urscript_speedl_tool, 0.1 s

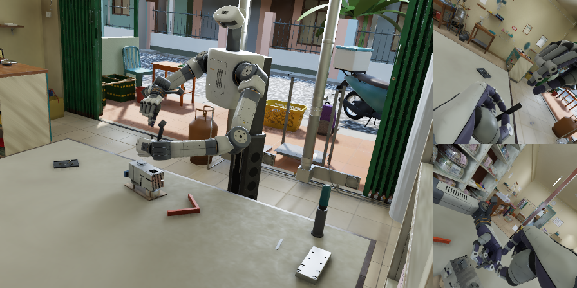R -240 482 1547, -7 91 -41, -15 -42 -90, 10, tips 15 29 125, 15 65 126, 7 43 74, -10 40 66, -22 39 60. L -232 566 1520, 17 34 92, 98 0 -18, 0, tips 18 -37 107, 19 -57 107, 7 -45 64, -10 -43 56, -22 -41 52. Base. Camera 778, 3 34 94, 100 -9 0

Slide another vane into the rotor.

speedl(in_tool([0.000, 0.000, 0.000, 0.00, 0.00, 0.00]), a=5) # right
rq_move(230) # right
set_thumb([0.000, 0.000, 0.000]) # right
set_index([0.000, 0.000, 0.000]) # right
set_middle([0.000, 0.000, 0.000]) # right
set_ring([0.000, 0.000, 0.000]) # right
set_little([0.000, 0.000, 0.000]) # right
speedl(in_tool([0.000, 0.000, 0.000, 0.00, 0.00, 0.00]), a=5) # left
rq_move(254) # left
set_thumb([0.000, 0.000, 0.000]) # left
set_index([0.000, 0.000, 0.000]) # left
set_middle([0.000, 0.000, 0.000]) # left
set_ring([0.000, 0.000, 0.000]) # left
set_little([0.000, 0.000, 0.000]) # left
set_base([0.000, 0.000, 0.00])
